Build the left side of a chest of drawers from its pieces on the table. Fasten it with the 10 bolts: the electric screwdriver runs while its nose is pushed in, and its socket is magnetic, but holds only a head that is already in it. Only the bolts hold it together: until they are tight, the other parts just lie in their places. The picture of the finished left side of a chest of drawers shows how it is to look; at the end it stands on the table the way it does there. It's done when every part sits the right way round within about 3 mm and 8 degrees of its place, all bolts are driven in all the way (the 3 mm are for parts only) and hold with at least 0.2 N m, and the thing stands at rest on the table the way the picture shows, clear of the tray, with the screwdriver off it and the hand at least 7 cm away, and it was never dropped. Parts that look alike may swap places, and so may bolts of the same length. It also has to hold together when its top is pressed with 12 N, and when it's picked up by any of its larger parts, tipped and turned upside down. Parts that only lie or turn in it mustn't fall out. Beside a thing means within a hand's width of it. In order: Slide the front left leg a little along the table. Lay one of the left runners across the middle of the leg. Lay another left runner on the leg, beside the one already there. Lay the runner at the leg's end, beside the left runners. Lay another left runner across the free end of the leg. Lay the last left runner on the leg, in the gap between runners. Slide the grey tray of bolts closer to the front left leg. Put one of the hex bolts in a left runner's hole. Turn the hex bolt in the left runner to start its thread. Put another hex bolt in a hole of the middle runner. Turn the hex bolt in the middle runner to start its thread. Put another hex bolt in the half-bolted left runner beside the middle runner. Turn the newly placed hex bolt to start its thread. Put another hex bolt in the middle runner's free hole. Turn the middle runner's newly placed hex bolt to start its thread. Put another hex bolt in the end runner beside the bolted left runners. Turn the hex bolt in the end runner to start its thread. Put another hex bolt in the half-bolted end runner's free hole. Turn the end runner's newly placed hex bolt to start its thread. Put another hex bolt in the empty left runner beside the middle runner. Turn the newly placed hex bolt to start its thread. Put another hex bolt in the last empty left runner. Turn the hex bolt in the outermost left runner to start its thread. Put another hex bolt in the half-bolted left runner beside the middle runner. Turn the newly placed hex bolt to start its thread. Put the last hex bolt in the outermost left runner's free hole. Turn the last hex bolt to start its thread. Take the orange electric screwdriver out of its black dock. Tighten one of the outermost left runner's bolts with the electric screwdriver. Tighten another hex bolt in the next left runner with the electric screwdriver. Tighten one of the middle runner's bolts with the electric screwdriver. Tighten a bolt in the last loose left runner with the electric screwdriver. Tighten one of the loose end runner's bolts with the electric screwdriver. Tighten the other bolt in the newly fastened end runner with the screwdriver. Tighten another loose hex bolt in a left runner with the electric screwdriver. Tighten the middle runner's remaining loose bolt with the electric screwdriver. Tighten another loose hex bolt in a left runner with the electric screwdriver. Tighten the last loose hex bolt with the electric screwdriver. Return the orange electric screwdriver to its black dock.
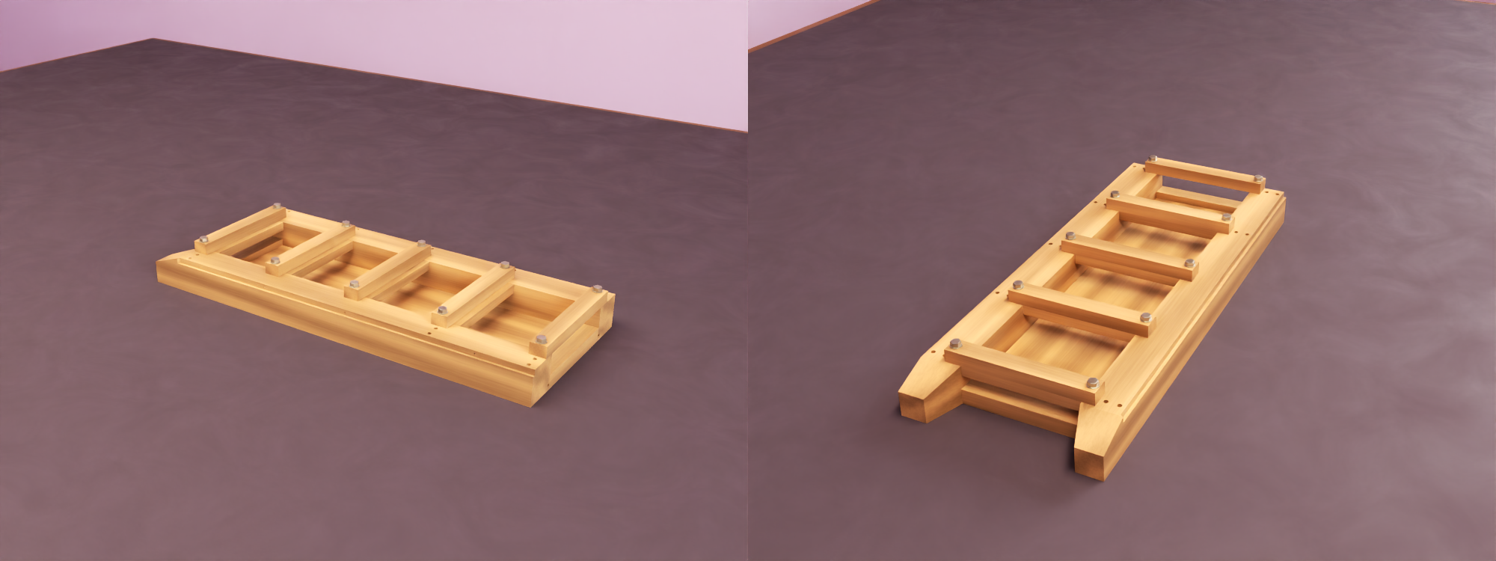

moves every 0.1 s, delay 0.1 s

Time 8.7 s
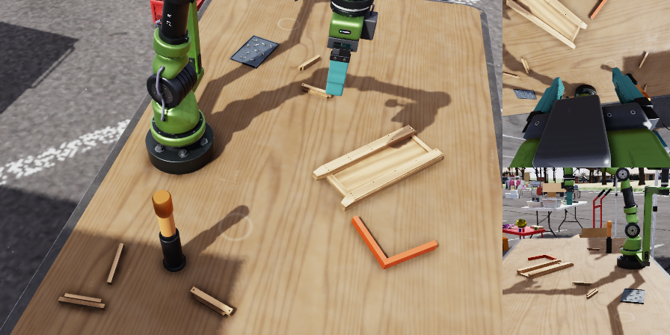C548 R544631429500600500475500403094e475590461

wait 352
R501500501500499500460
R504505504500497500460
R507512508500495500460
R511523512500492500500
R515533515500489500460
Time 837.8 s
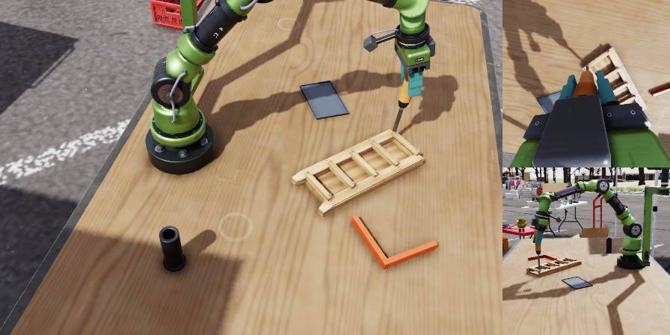C548 R600676477524597502510500401039e510605469

hold
R499507500
hold
hold
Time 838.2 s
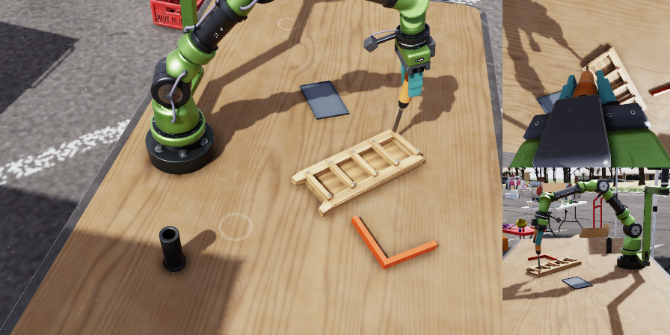C548 R600676477524597502510500401039e510605469

R500508499
hold
hold
hold
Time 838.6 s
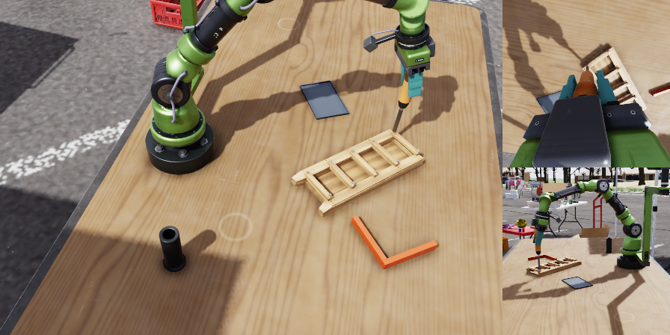C548 R600677477524597502510500401039e510605469

hold
hold
hold
hold
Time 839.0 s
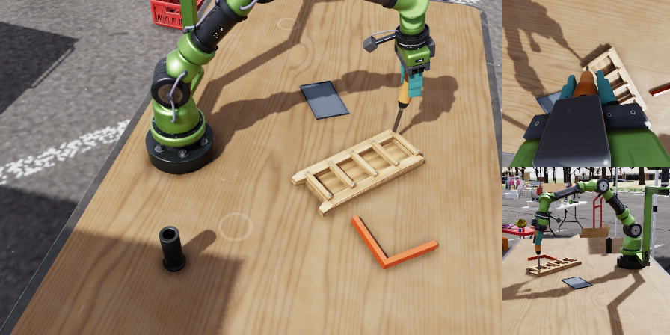C548 R600677477524597502510500401039e510605469

hold
hold
hold
hold
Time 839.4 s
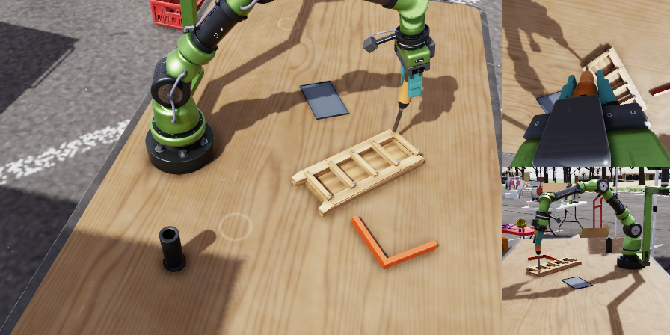C548 R600677477524597502510500401039e510605469

R500507500
hold
hold
hold
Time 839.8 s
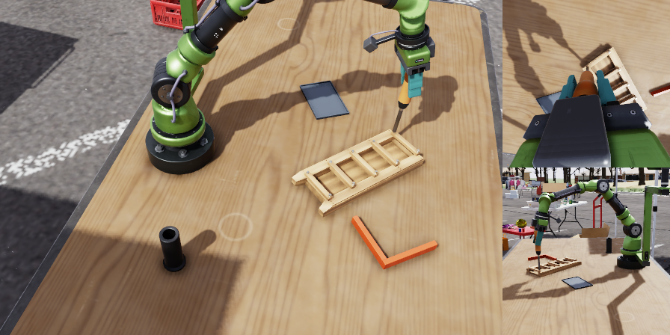C548 R600677477524597502510500401039e510605469

R499507499
hold
hold
R500507500
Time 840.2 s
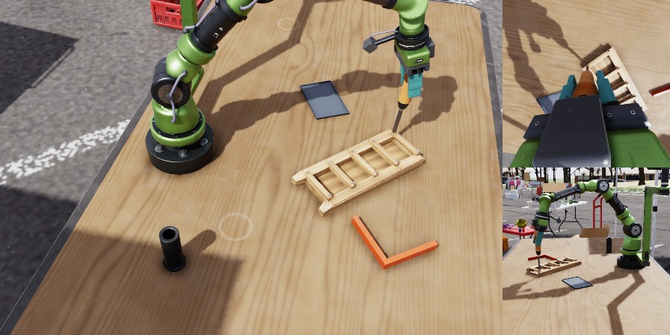C548 R600677477524597502510500401039e510605469

hold
hold
hold
R499507499
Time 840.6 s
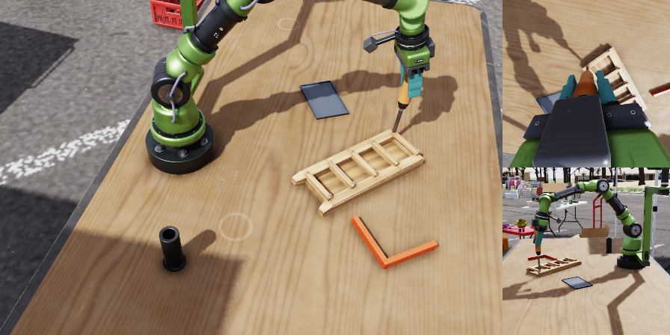C548 R600677477524597502510500401039e510605469

hold
R500507500
R500507500
hold
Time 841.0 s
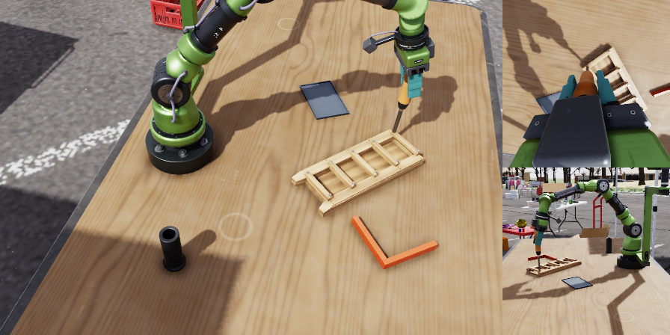C548 R600677477524597502511499401039e510605469

hold
hold
hold
hold
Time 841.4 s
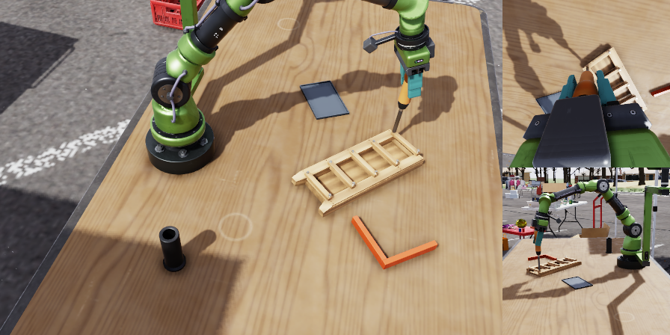C548 R600677477524597502510500401039e510605469

hold
hold
hold
hold
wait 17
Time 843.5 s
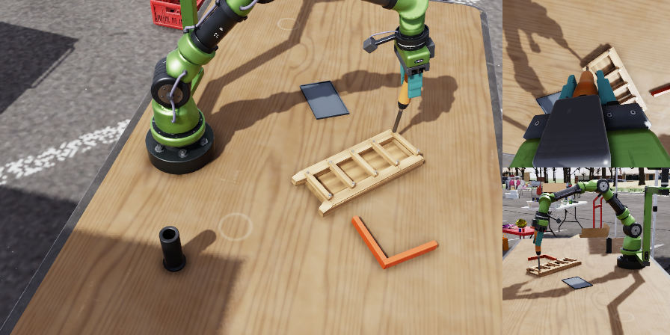C548 R600677477524597502510500401039e510605469

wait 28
R499508499
hold
hold
R500509500
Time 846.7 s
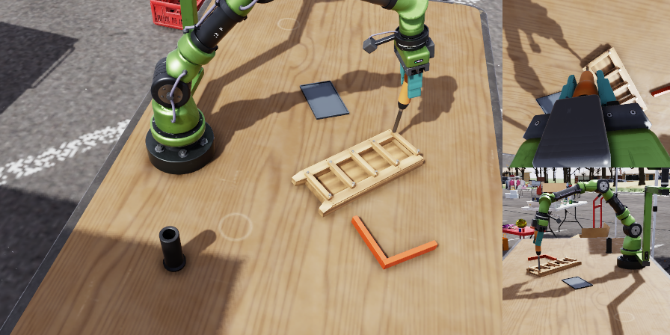C548 R600677477524597502510500401039e510605469

hold
hold
hold
R499508499
hold
